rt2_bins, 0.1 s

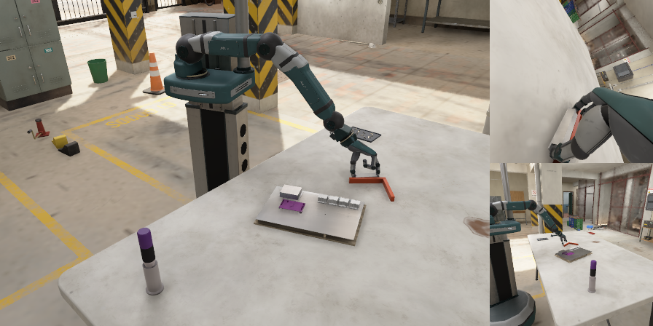R 53 725 20, 30 18 -94, -41 91 4, 47, tips 16 5 124, 15 89 125, 7 44 65. Base. Camera 1434 957 815, -77 -41 -48, -45 89 -4

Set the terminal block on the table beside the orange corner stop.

0 128 128 127 128 128 128 173 128 128 128 128 128 128 128 128 128 128 128 128
